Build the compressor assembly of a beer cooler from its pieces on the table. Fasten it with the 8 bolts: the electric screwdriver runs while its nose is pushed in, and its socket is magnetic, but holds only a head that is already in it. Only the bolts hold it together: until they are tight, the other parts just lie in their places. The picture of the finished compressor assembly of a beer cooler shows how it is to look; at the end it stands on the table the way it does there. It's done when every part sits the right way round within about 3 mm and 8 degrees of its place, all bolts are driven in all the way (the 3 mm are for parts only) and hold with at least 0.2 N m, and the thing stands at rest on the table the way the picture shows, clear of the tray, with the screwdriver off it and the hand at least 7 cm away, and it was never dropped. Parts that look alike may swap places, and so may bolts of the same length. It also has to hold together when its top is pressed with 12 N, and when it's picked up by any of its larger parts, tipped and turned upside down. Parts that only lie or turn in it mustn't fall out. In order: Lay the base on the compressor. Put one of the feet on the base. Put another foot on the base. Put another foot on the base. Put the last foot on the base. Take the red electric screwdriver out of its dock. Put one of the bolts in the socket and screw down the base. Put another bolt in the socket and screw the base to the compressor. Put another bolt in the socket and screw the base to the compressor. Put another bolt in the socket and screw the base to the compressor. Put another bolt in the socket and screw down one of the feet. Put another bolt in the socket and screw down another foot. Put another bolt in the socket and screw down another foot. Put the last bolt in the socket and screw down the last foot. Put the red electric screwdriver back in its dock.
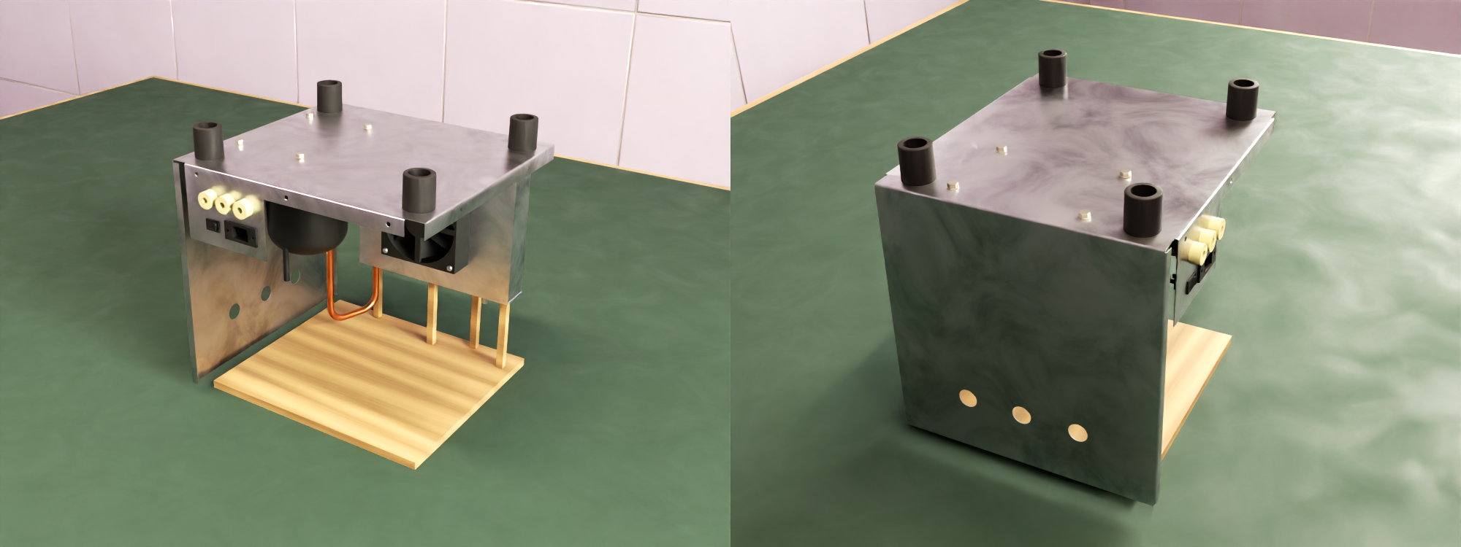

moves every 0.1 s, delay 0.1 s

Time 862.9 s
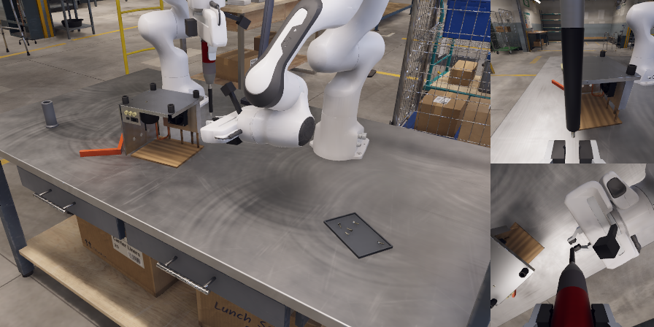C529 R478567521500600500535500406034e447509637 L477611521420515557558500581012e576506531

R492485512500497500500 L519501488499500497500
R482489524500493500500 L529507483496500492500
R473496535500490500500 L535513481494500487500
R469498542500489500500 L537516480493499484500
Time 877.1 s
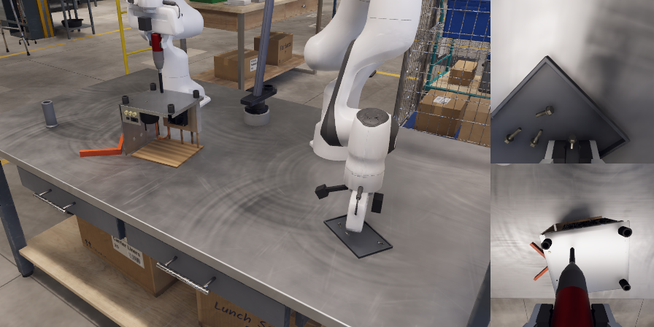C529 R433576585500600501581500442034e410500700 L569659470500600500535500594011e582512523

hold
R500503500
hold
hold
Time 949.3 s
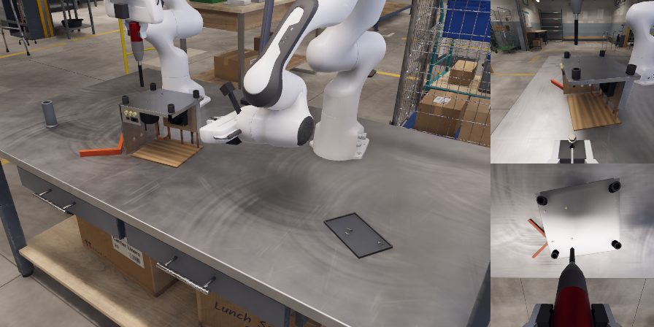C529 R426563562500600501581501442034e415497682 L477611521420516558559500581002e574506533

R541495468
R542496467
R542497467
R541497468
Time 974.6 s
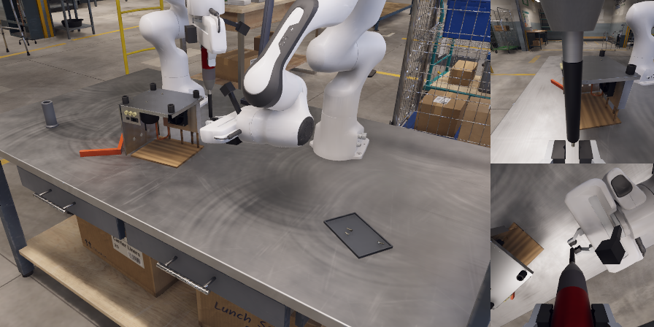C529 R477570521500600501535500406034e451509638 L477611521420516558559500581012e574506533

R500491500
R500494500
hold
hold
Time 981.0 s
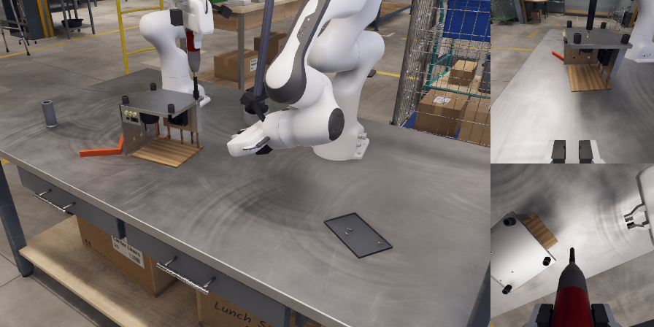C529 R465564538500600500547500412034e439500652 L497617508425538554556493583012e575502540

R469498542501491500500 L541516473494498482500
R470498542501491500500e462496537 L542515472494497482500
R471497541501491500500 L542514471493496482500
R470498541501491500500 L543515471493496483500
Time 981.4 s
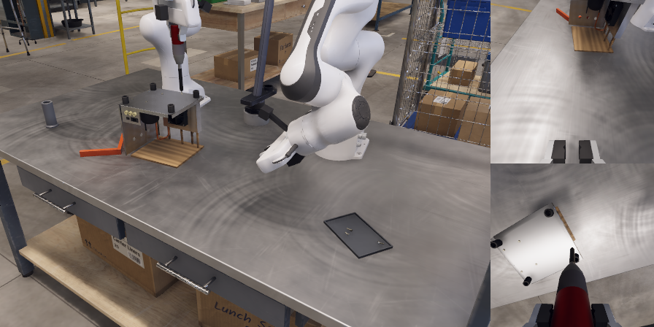C529 R452563557501600500560500420034e423496670 L515623495435560547549487586012e575501543

R469498541501491500500 L543516472493497483500
R469497540500491500500 L543518473493496482500
R469497540500491501500e468514540 L542517473492496482500
R469498541501491501500 L542516472492495483500
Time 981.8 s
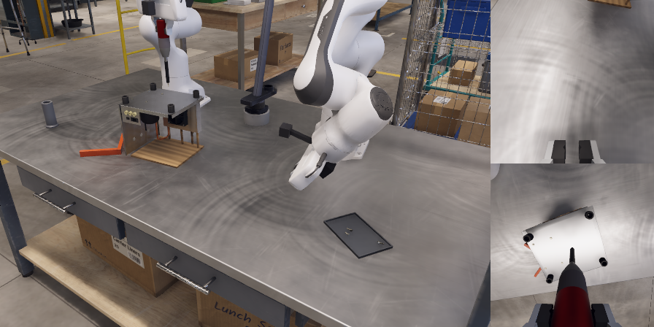C529 R440563575500600500571499429034e409498688 L533630483450579536540484590012e577501542

R470499541501491500500 L542515471491495483500e511504492
R471499539501491500500 L542517471491495483500
R475500533501493500500e483521533 L542517471491495484500
R484505521501496500500 L542516472491495484500
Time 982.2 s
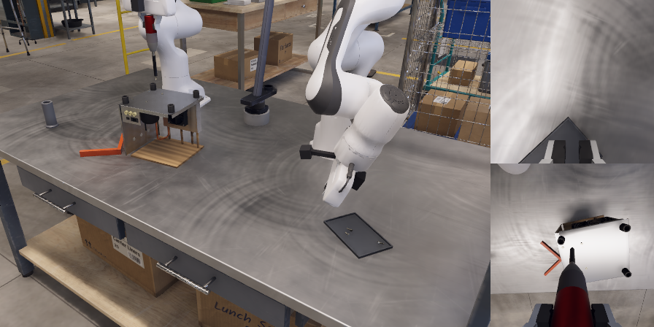C529 R427563592500600500580500440034e398507706 L551637471468592523530487594012e581503538

R492507510 L541515472490494484500
R497504503 L540514472490494484500
L538515474490495485500
L534516476491495486500
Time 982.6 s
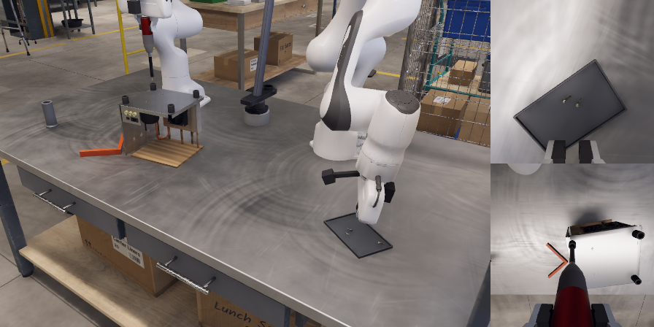C529 R424566596500600500581500442034e395511712 L569643458488599508520494598012e584507532

L526519482493496490500
L514521490
R500499500 L504518497498500498500
L500510500
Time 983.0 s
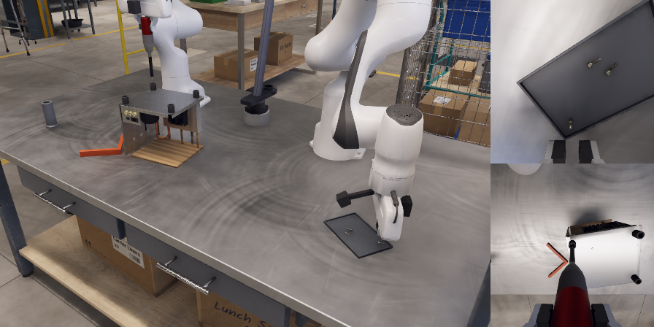C529 R424566596500600500581500442034e395511712 L578651452499600500515500599012e584512525

L499502500
hold
hold
hold
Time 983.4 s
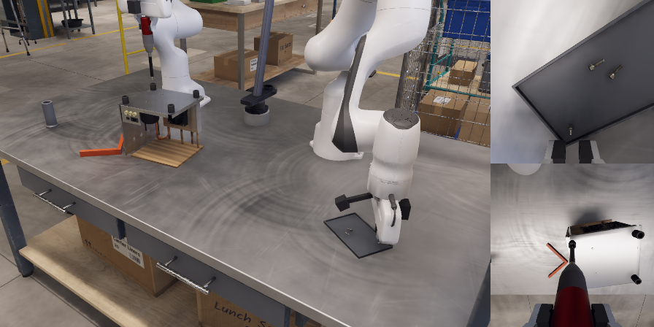C529 R424566596500600500581500442034e395511712 L577653452499600499515501599012e584513523

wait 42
R500502500 L500505500
R500507500 L500513500
R499510500 L499516500501501500500
R499511500 L499511499500501500500
R500510500 L499505498
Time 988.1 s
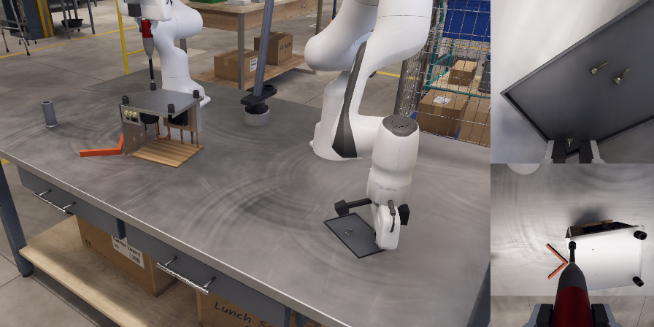C529 R424568596500600501581500442034e395511712 L577657452499600500516500599012e584516520

R500508500 L500503500
R500506500e497501499 L500502500
R500504500 L500502500
R500502500
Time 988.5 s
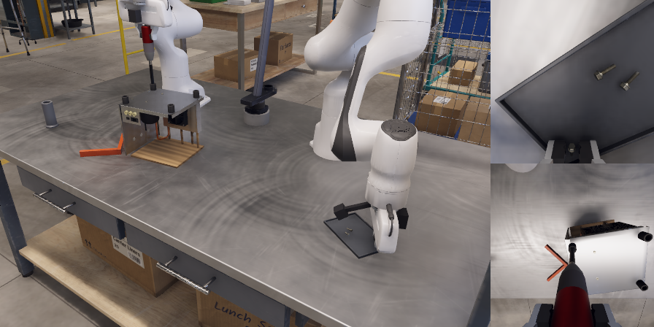C529 R424572596500600500581500441034e395511712 L577659452499600500516500599012e584517518

L500501500
hold
hold
L500500500
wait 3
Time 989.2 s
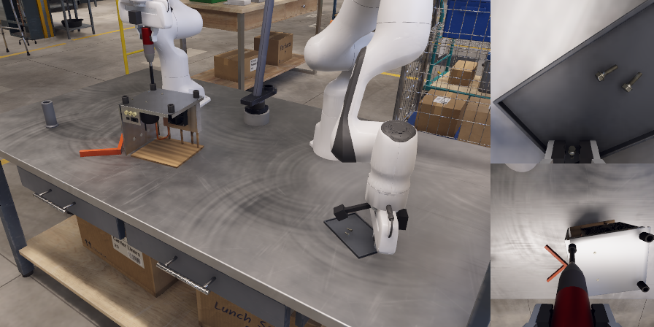C529 R424573596500600500581500442034e395511712 L577659452499600500516500599012e584517518

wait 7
R500500500 L500500500500500500488
R499501500
R499502500
hold
R500501500 L499499501
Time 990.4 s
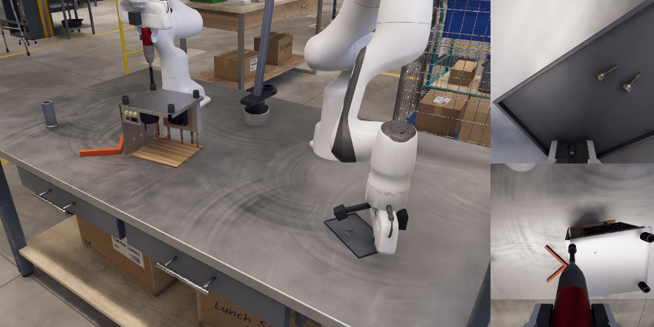C529 R424574596500600501581500442034e395511712 L577659452499600500516500599006e584517518

R500501499 L495498502
L491498502
R501501500 L491500503
L493501503
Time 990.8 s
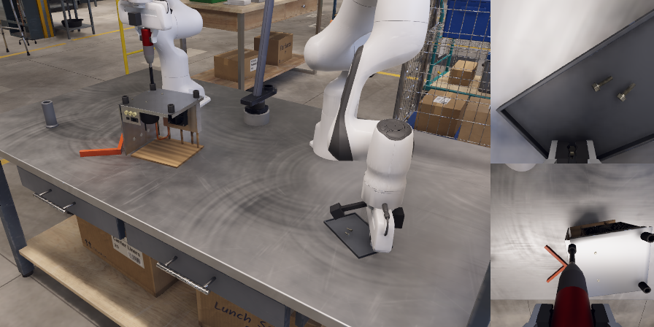C529 R424574596500600501581500441034e395511711 L575659453499600500516501599006e583516518

L497501501
L499501500
hold
L500500500500500500514
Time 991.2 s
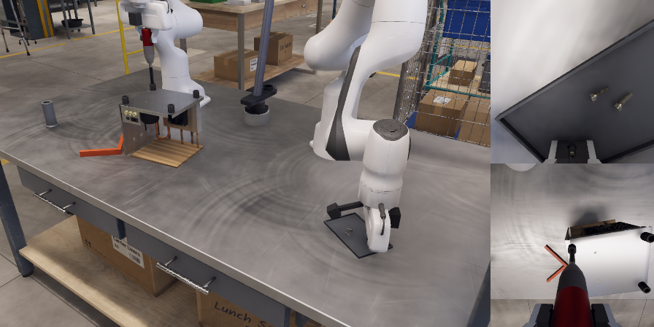C529 R424574596500600500581500441034e395511711 L573659453499600500516500599006e582516518

L500500500500500500505
hold
hold
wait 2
L501500499e504500500
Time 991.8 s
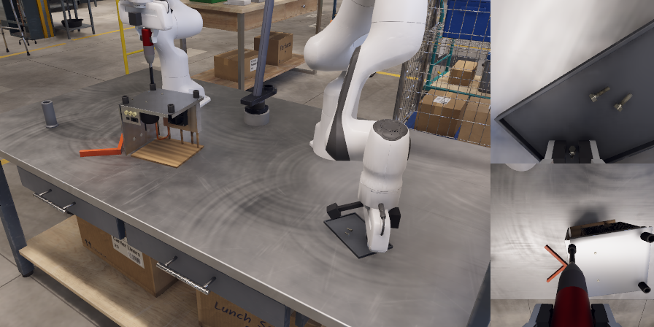C529 R424574596500600500581500441034e395511711 L573659453499600500516501599011e582517518

L503499499
L506499499
L507499499
L507500500
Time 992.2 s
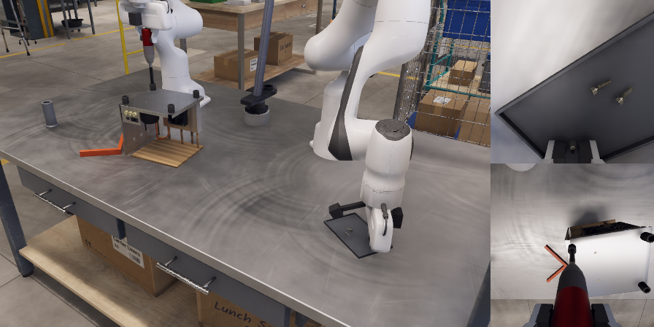C529 R424574596500600500581500441034e395511711 L575659453500600500516500599011e583517518

L506501500
L504501500
hold
hold
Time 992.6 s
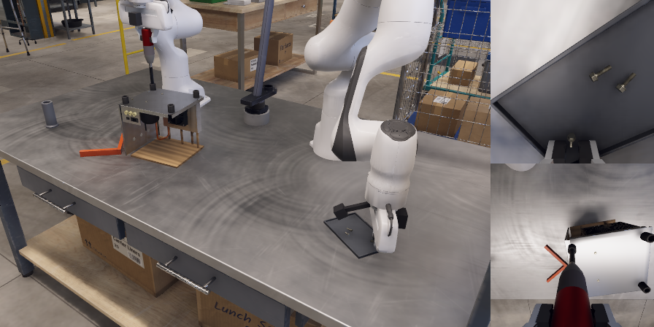C529 R424574596500600500581500441034e395511711 L577659453499600500516500599011e585517518

L499501500
hold
L500501500
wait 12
R500500500 L500500500
R500498500
R500497501 L500499500
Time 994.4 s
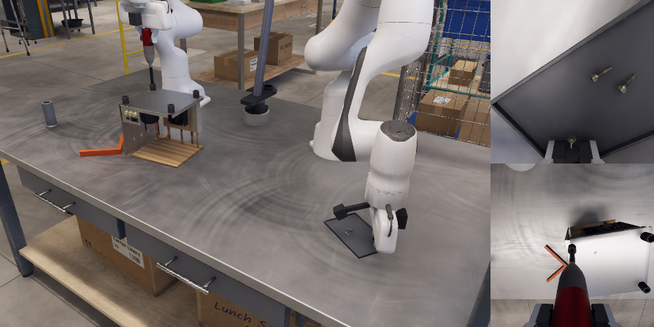C529 R424574596500600500581500442034e395511711 L577659453499600500516500599011e585517518

hold
R500499500
hold
R500501500
R500501500
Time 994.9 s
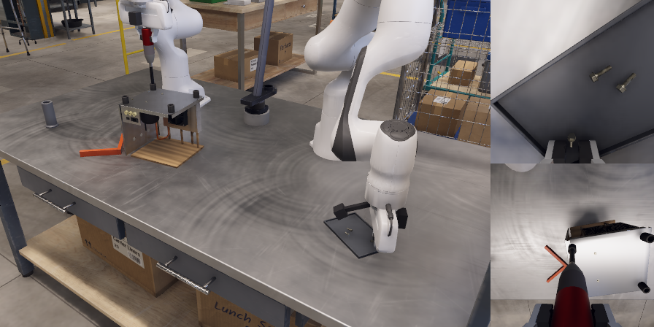C529 R424574596500600501581500442034e395511712 L577659453499600500516500599011e585517518

R499501500
hold
hold
hold
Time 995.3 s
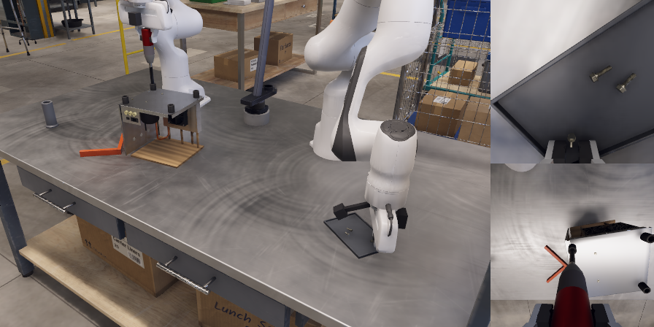C529 R424574596500600501581500442034e395511712 L577659453499600500516500599011e585517518

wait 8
R500500500 L500500500500500500489
R500499500
R500497500
R501497500
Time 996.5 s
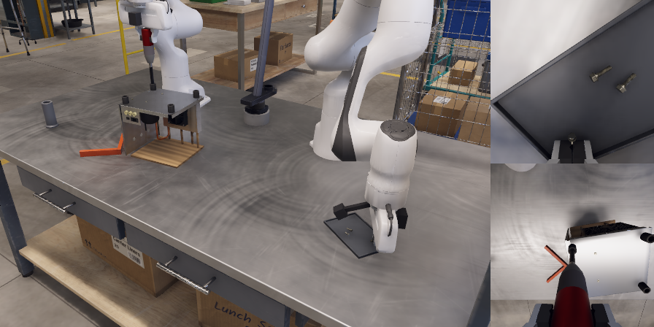C529 R424574596500600500581500442034e395511712 L577659453499600500516501599001e585517518

R501498499
R501500499
R500501499 L500499500
R500502500 L500493500
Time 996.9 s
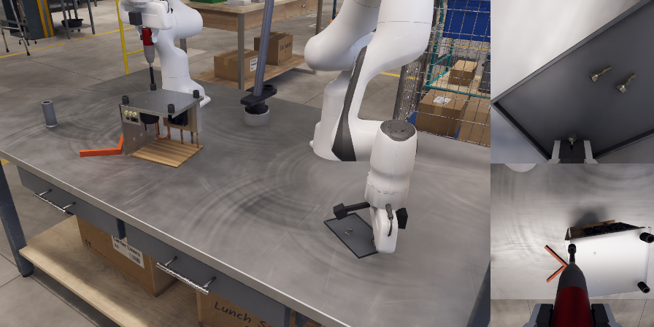C529 R424574596500600501581500442034e395511711 L577659453499600500516500599001e585517518

L500486499
R500501501 L500484499
L500488500
L500494500
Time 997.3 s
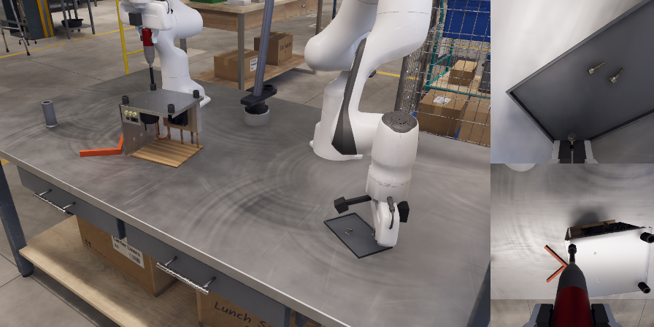C529 R424574596500600500581500441034e395511712 L577654453499600499516501599002e584514522

hold
hold
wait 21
L500499501
R500503500 L497493502501500501500
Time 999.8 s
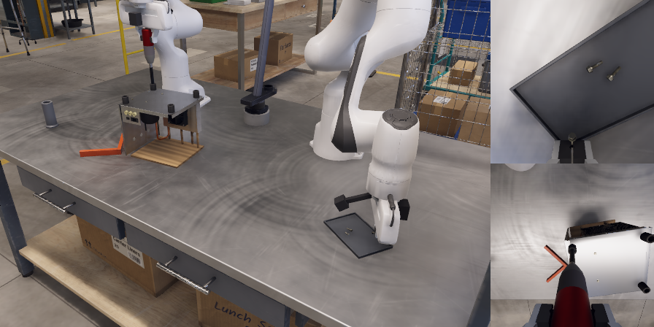C529 R424574596500600500581500442034e395511712 L577653452499600500516500599002e584513523

R500505500 L492485505502501502500
R500505500 L479481513504503507500
L467483522508504512500
L460484527509505514500
